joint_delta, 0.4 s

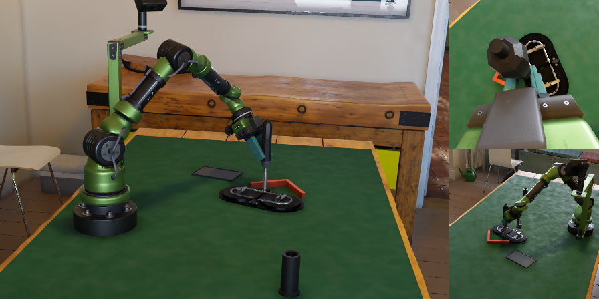R joints -42 39 18 86 -80 82 93, 401 317 885, 54 -35 -77, -54 -84 1, 28. Camera 495 -1532 1449, -11 95 -29, 99 12 3

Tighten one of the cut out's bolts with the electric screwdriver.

R498499499500497501502472
